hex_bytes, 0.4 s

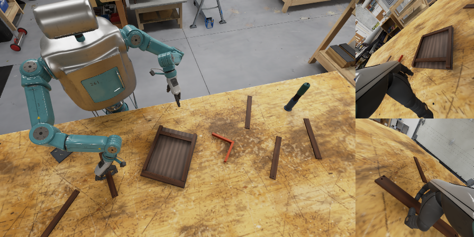R -373 933 258, 9 99 -12, -88 2 -48, 13, tips 18 27 106, 18 67 108, 7 45 63. L -44 810 665, -8 99 8, -54 -11 83, 72, tips 15 12 123, 15 -105 124, 6 -43 75. Base. Camera 961, -2 84 54, 100 3 0

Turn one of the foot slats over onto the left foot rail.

7937136C8B9489A7DDFFF800800800800800800800800800AD96F587E63EB3B63C84980273A80680090877D800800800800800800
